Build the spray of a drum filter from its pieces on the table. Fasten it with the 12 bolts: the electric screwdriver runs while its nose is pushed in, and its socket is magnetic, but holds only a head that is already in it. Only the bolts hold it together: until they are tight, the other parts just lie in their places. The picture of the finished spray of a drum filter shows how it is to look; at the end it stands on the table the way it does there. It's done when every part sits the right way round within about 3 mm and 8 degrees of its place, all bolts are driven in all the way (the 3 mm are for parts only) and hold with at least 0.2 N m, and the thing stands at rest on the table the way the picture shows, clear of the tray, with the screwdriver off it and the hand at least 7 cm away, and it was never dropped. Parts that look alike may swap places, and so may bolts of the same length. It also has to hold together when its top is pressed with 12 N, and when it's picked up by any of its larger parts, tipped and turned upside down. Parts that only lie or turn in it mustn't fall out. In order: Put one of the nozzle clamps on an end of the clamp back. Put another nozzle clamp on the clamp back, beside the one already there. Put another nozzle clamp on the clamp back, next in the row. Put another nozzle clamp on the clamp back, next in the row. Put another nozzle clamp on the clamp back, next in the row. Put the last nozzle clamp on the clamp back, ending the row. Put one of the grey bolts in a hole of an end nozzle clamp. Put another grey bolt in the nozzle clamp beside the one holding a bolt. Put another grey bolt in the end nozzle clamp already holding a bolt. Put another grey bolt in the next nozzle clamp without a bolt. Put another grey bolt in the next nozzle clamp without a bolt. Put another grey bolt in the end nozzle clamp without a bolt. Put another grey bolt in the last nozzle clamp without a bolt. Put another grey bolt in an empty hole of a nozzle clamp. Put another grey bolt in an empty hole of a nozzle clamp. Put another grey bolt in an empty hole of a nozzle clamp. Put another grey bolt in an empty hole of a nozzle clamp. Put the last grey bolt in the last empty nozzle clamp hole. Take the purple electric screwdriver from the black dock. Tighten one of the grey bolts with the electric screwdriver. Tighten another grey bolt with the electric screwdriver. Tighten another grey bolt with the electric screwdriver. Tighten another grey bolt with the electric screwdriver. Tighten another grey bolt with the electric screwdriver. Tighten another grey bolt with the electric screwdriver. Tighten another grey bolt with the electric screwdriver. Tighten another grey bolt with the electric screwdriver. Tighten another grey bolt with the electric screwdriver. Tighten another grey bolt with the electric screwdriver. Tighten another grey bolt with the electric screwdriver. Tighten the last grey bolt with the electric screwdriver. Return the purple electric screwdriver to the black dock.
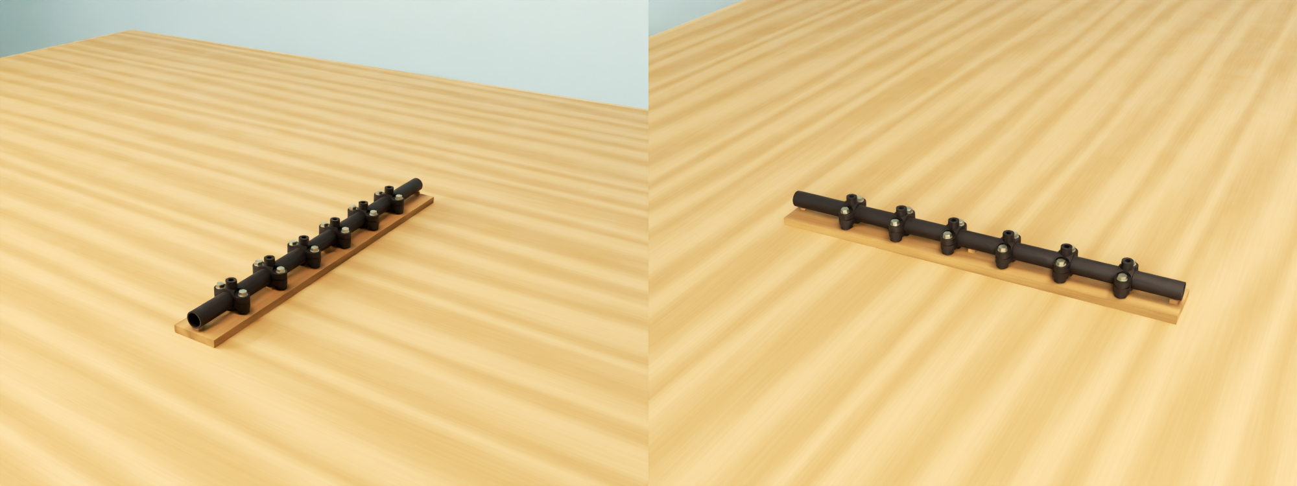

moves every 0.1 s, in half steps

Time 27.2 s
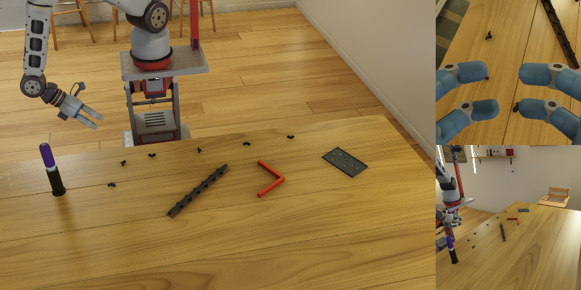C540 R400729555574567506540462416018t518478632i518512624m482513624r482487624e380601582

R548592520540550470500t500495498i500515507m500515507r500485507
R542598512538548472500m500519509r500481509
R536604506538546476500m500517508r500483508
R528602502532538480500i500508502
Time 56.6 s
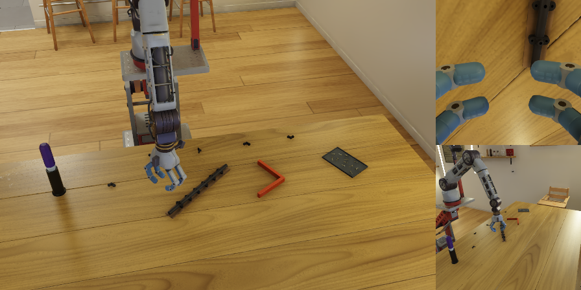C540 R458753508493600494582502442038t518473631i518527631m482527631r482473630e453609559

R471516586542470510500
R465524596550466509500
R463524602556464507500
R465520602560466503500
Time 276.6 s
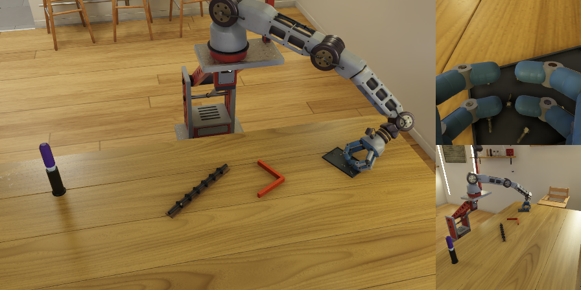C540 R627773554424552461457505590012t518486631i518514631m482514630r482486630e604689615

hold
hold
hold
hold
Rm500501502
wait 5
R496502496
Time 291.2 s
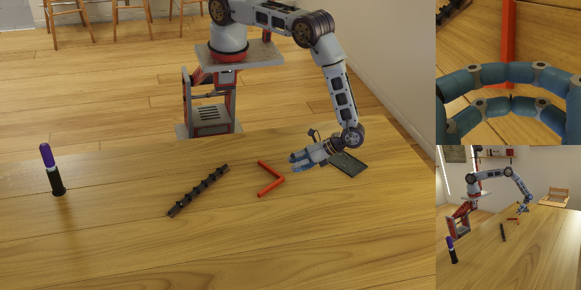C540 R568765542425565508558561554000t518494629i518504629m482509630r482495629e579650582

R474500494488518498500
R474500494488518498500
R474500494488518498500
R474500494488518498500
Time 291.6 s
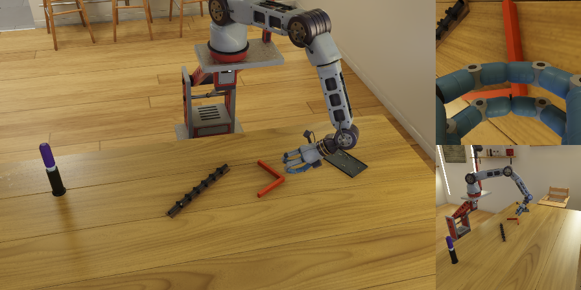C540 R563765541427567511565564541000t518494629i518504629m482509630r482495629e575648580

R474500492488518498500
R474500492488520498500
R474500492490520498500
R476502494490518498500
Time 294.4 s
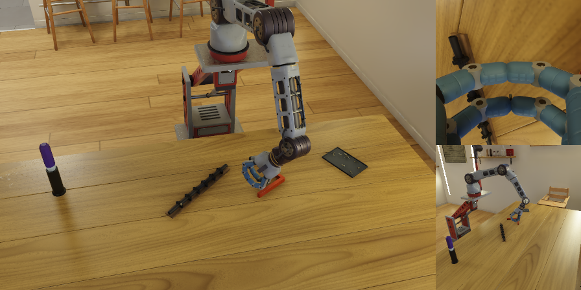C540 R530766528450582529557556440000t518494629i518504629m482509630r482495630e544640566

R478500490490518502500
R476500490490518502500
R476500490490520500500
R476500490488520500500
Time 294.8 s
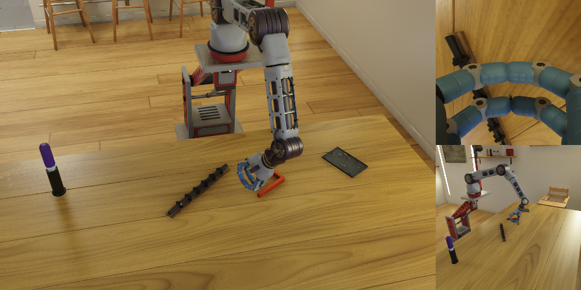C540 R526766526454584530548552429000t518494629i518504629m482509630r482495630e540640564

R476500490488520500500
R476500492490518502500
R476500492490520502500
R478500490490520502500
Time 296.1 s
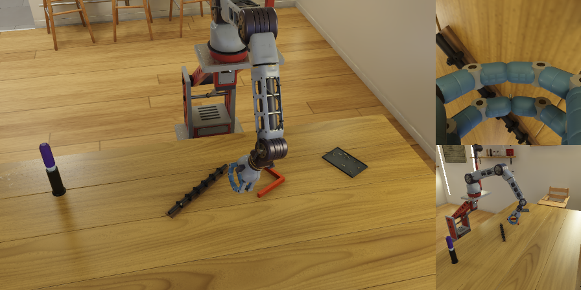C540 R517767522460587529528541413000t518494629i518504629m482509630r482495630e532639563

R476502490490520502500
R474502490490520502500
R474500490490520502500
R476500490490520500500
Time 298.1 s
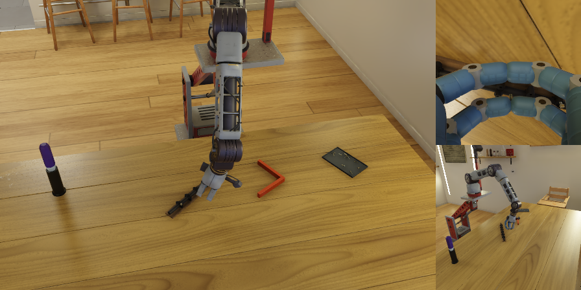C540 R493767511475594522460511409000t518494629i518504629m482509630r482495630e511638561

R474502490490520502500
R474500490490520502500
R474502490490520502500
R472502489492520500500
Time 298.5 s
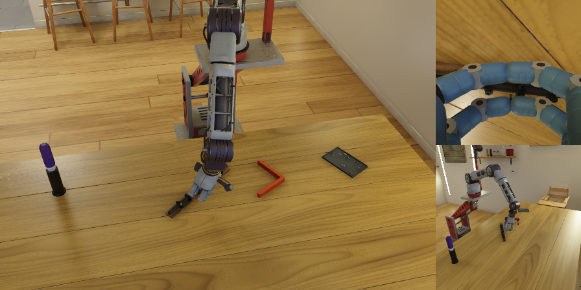C540 R487767509477596519448504415000t518494629i518504629m482509630r482495630e507638561

R474504492492520500500
R476508492492518500500
R480512494494514500500
R486514494496510500500
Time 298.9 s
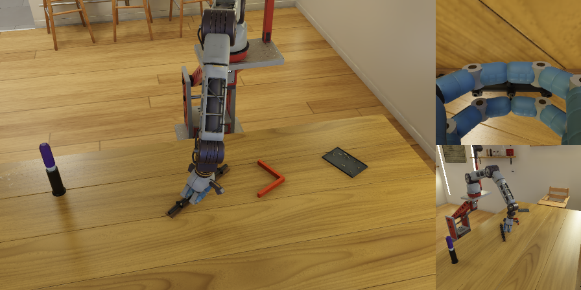C540 R483769507480596517438501421000t518494629i518504629m482509630r482495630e503640561

R494512498498506502500
R496510500498504502500
R498506500
R500504500
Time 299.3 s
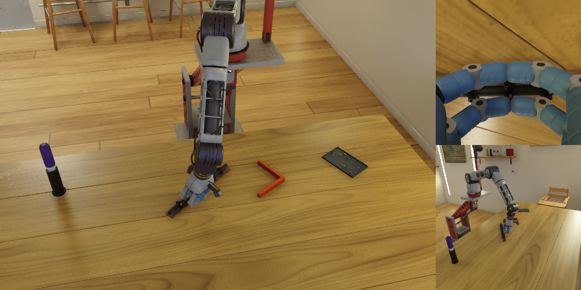C540 R482771507479596517436500423000t518494629i518504629m482509630r482495630e502642561

hold
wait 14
Rt500510493i500483488m500483489r500516488
R500502500t500513490i500479484m500479484r500521484
R502508502t500514490i500479483m500478484r500521483
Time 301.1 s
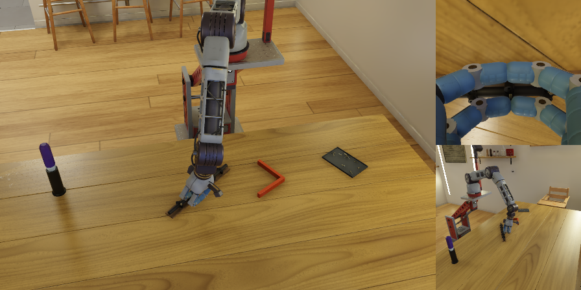C540 R482771507479596516436500423000t518494629i518504629m482509630r482495629e502642561

R502510502
R500508502
R500504500
R500504500
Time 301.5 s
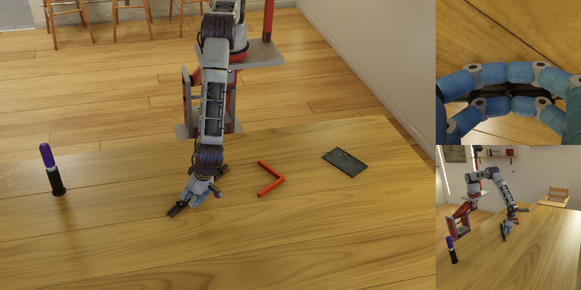C540 R483773507479596516436500423000t518495629i518504629m482509630r482495629e502643561

hold
hold
R498502500500498500500
R498502500500496500500
hold
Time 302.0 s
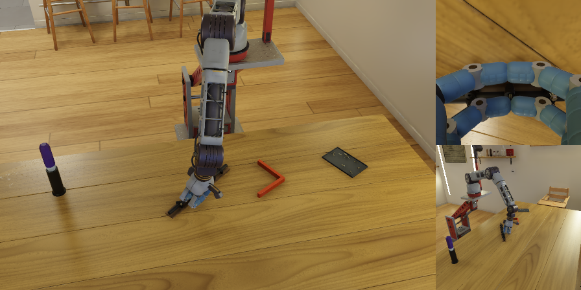C540 R482773507479596516437500422000t518495629i518504629m482509630r482495629e502643561

R500500502500504500500
hold
R500502502500500500500
R500502502500496500500
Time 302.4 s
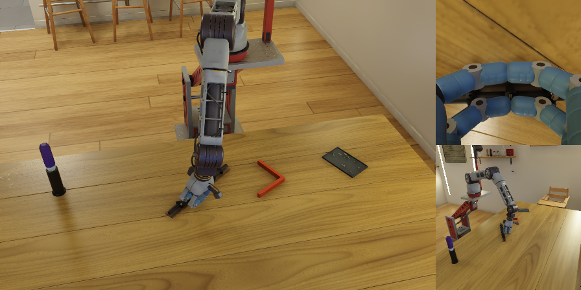C540 R482773507479596516436500423000t518495629i518504629m482509630r482495629e502643561

R500502502500500500500
R498500500500504500500
hold
R498500500500498500500
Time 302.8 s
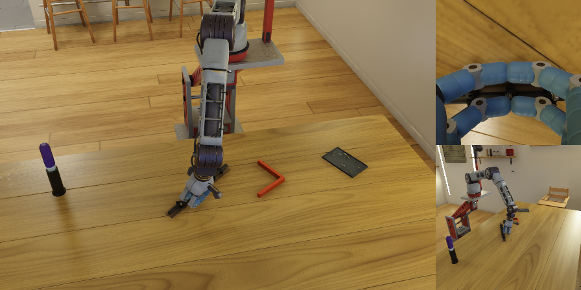C540 R482773507480596517436500423000t518495629i518504629m482509630r482495629e502643561

R500502500
hold
R500502502
R500502502
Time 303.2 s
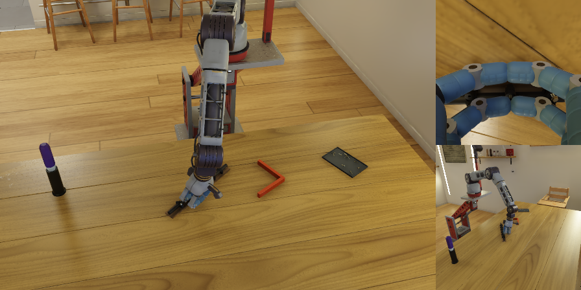C540 R482774507479596516437500423000t518495629i518504629m482509630r482495629e502643561

hold
hold
R500502500
hold
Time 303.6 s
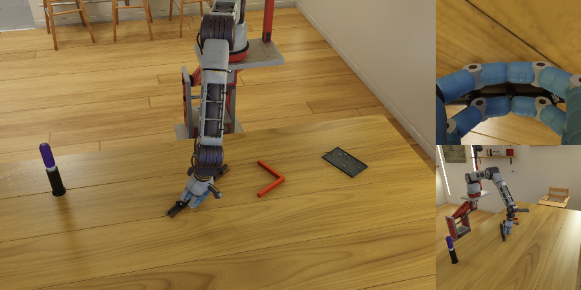C540 R482774507479596516437500423000t518495629i518504629m482509630r482495629e502643561

hold
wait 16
Rt500512491i500480485m500479485r500520485
Rt500507495i500489492m500486492r500512492
Rt500499500i500500499m500496499r500500499
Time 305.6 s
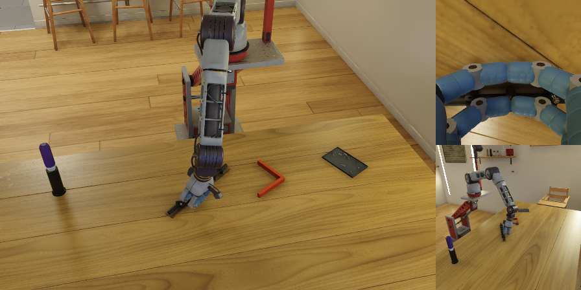C540 R482774507479596516437500423000t518494629i518504629m482509630r482495630e502644561

Rt500496502i500506502m500501501r500495501
Rt500496501i500505501r500495501
Rr500495501
Rt500498500i500503500m500503500
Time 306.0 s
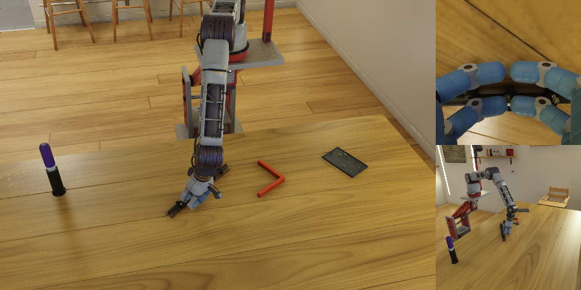C540 R482774507479596516437500423003t518490630i518509630m482509631r482490631e502644561

Rt500498500i500503500r500498500
Rm500502500
hold
Rt500497500i500502500m500503500r500497500
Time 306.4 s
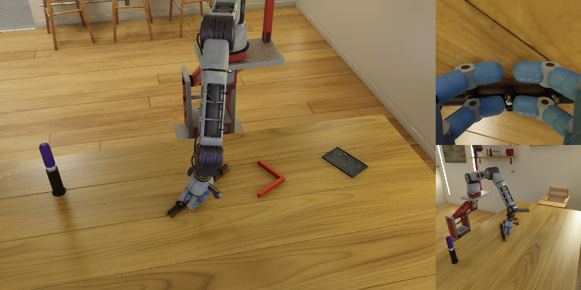C540 R482774507479596516437500423007t518488630i518512630m482512630r482488631e502644561

Ri500502500
Rt500498500m500502500r500498500
hold
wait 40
R500498500
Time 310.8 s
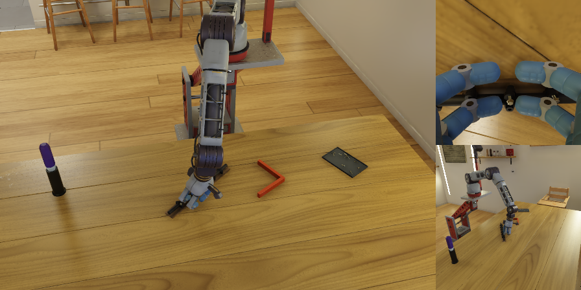C540 R482774507479596516437500423012t518486630i518514630m482514630r482486631e502644561

R500494500
R506488502
R518482506498498498500
R538480511496496498500
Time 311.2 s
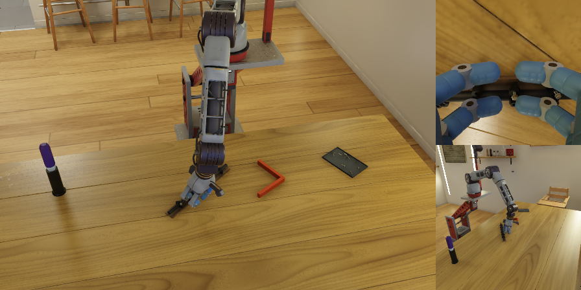C540 R484771508480597515437499422012t518486630i518514630m482514630r482486631e503641561

R560482517492494500500
R580488521490492498500
R595492530486490496500
R603496534484488494500
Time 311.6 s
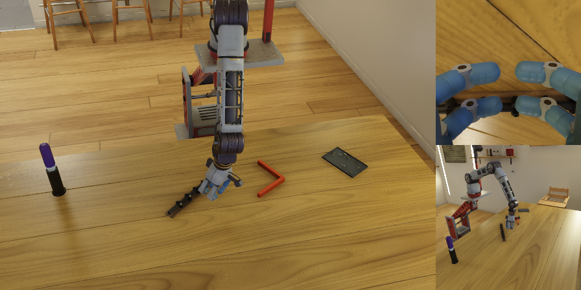C540 R501769513481598506442494419012t518486630i518514630m482514630r482486631e512632563

R609500538484488494500
R609502538484488490500
R611500538484490488500
R609496536484488486500
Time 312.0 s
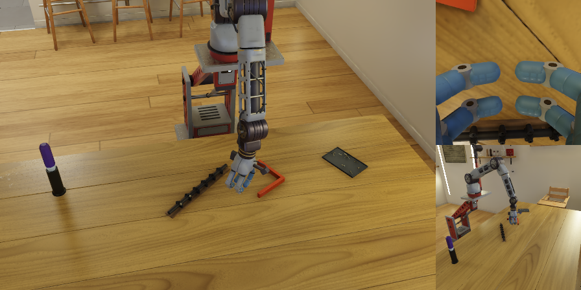C540 R523769520487599494448488415012t518486630i518514630m482514630r482486631e524624567

R609498536484488484500
R607498536484488482500
R607498536486488482500
R607498534486486482500
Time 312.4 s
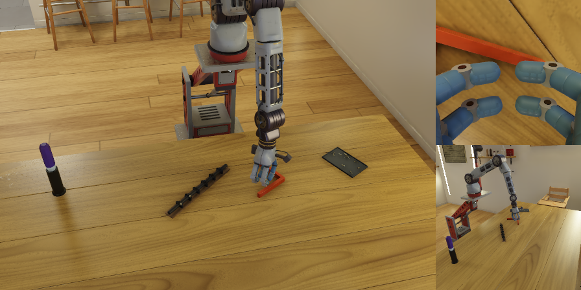C540 R546769526499598483454484413012t518486630i518514630m482514630r482486631e536619571

R605498536486486480500
R605500540486488478500
R605502542486488476500
R607504542486488476500
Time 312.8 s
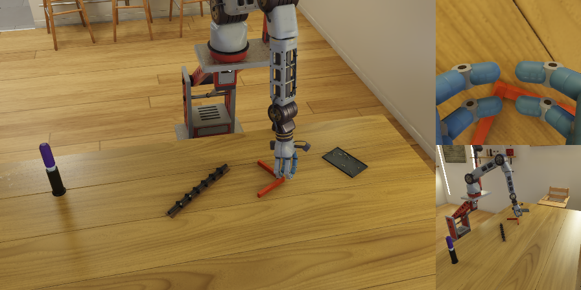C540 R568768534516595474460482410012t518486630i518514630m482514630r482486631e547618575

R607500538488488474500
R607496536488490474500
R607496538491490472500
R607498538491490470500
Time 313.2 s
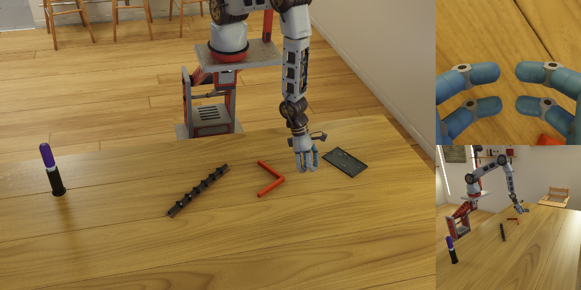C540 R590767541534588468463482409012t518486630i518514630m482514630r482486631e557619579

R605500536493492468500
R603500534495492468500
R605498534497492466500
R605496536497492464500
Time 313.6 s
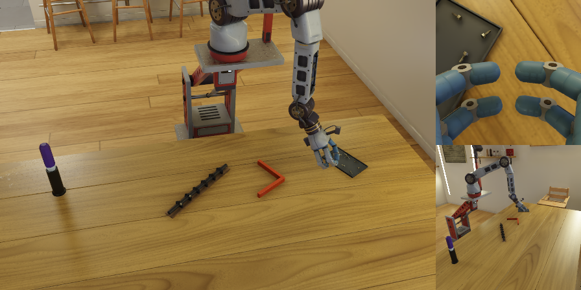C540 R612766548555577468464487408012t518486630i518514630m482514630r482486631e567624582

R607494536499492464500
R603498536499492464500
R599500534501492464500
R587504532503492466500
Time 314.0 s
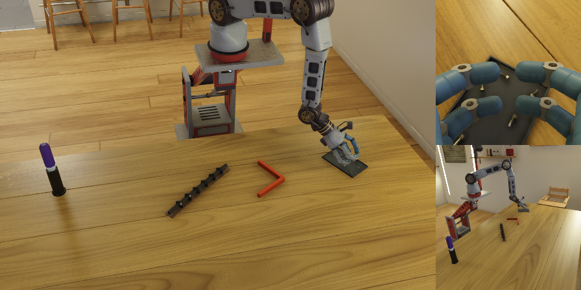C540 R633765555573562471466495406012t518486630i518514630m482514630r482486631e576632585

R570504523503492472500
R548506517500494478500
R528508509
R514508504500500494500
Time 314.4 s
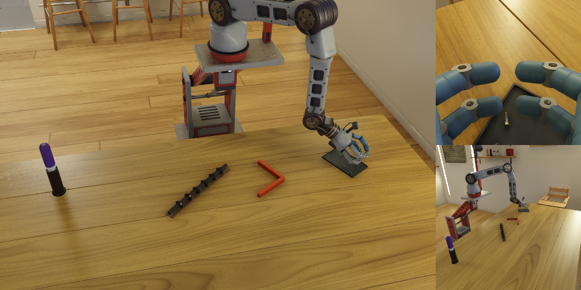C540 R642766558581552474469499405012t518486630i518514630m482514630r482486631e581640586

hold
hold
hold
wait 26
R498502502502498500500
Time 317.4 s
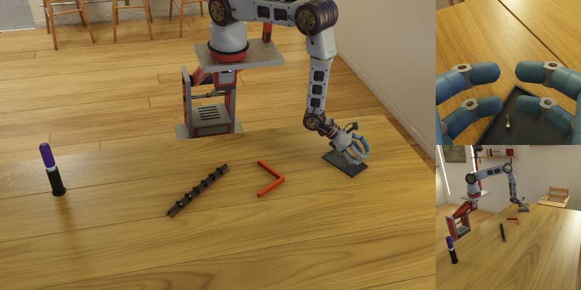C540 R643767558581552473469500405012t518486630i518514630m482514630r482486631e581641587

R496506502504498498500
R492508502506498498500
R492510502506496498500
R492508502506496498500
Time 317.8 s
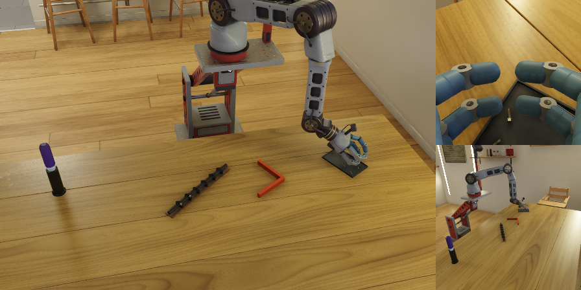C540 R641768559583552477471504404012t518486630i518514630m482514630r482486631e580642585

R490508502508496498500
R490506502508496498500
R490508502508496498500
R492508504506496498500
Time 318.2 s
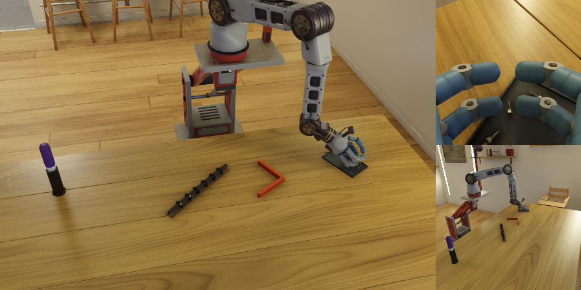C540 R639770560584552482474509404012t518486630i518514630m482514630r482486631e578644583

R496508502504498498500
R498508500
R500508500
hold
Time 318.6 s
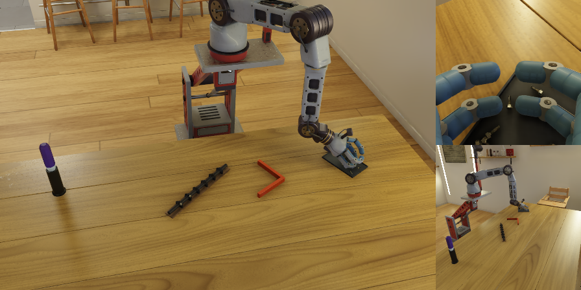C540 R639771560584551483474511404012t518486630i518514630m482514630r482486631e577645582

R502504500
hold
R500504500
hold
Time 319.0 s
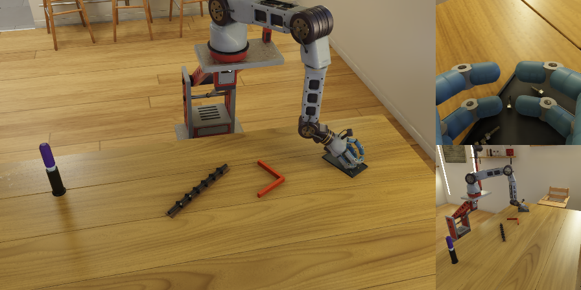C540 R639772560584551483474511404012t518486630i518514630m482514630r482486631e577646582

R498504500
R500504500
hold
R500504500
hold
R500500500
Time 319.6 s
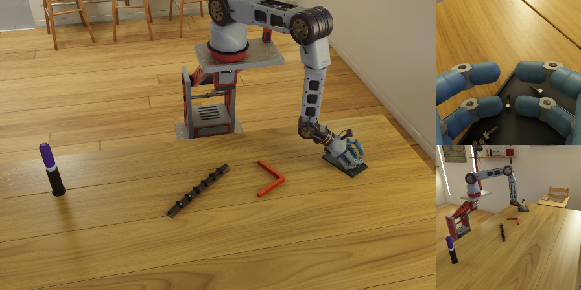C540 R639772559584551483474510404012t518486630i518514630m482513630r482486631e577647582

Rm500501501
hold
hold
hold
Rm500501501
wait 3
Rt500504500i500496500m500497500r500504500
Rt500505500i500495500m500495500r500505500
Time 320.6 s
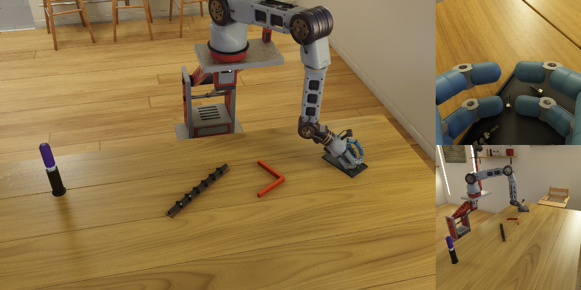C540 R639772559584551483474510404008t518488630i518512631m482513631r482488631e577646582

Ri500495500r500505500
Rt500504500i500495500m500495500r500505500
Rt500503500i500495500m500495500r500505500
Rt500503500i500495500m500499500r500501500
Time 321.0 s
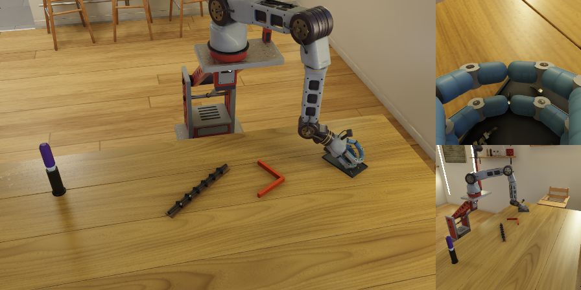C540 R639772559584551483474510404000t518492631i518507631m482509631r482492632e577647582

Rt500504500i500497500m500500499r500500499
Rt500501499i500497498m500496497r500504497
Rt500502497i500495496m500493496r500508496
Rt500503496i500492494m500491495r500510495
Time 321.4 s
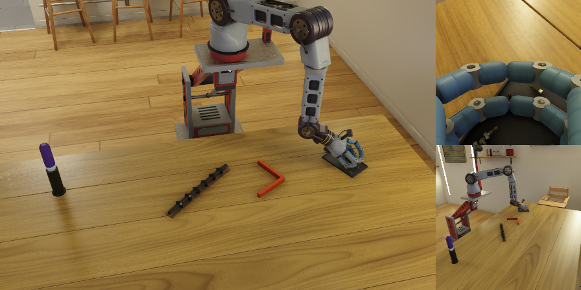C540 R639772560584551483474510404000t518493630i518505630m482507630r482493630e577647582

R496500498496498500500t500503498i500495497m500493497r500507497
R492502496490494502500t500502499i500496498m500495498r500505497
R488502494488492504500i500496498m500494497r500506497
R488500494486490504500t500503498i500495497m500493496r500507496
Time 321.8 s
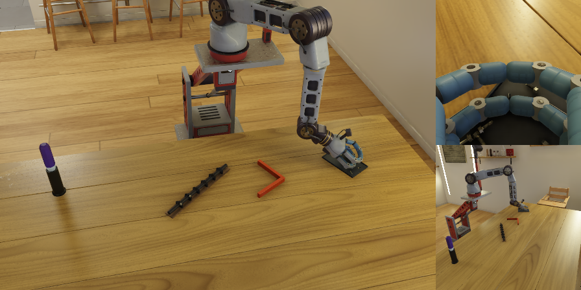C540 R637772559584552483478504402000t518493630i518505630m482507630r482493630e576646581

R490500494488492502500t500502498i500496497m500494496r500505496
Rt500500499i500500499m500498499r500501499
Rt500497501i500504501m500502500r500497500
Rt500497501i500505501m500503500r500496500
